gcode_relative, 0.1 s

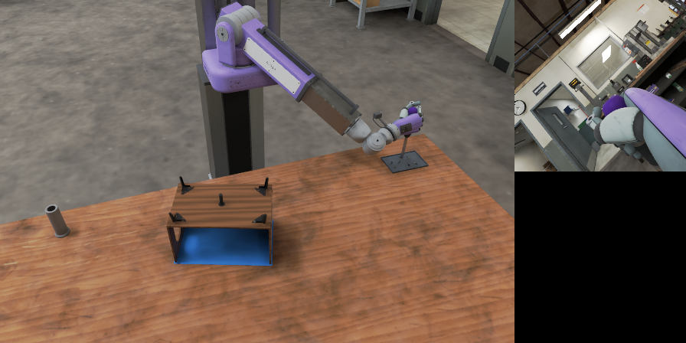R 434 553 201, -78 62 10, 62 73 27, 0, tips 36 65 101, 19 31 74, 5 29 74, -8 26 69, -20 27 69. Base. Camera 1567 -364 1031, -74 20 -64, 29 96 -3

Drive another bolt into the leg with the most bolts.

G4 P0
